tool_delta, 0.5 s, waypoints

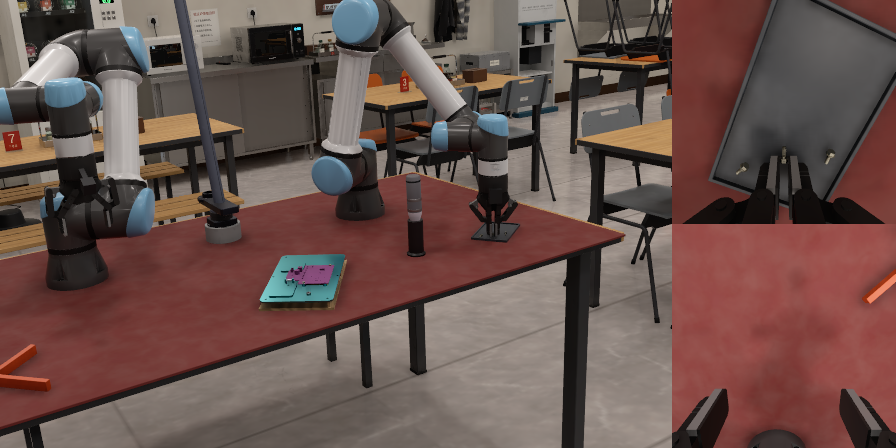R -547 441 1509, -1 100 0, -86 -1 -51, 81. L 375 638 1922, 0 100 3, 100 0 -6, 6. Camera 1427, -2 30 95, 100 6 0

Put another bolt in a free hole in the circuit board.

R500500500 L497499476500500500494
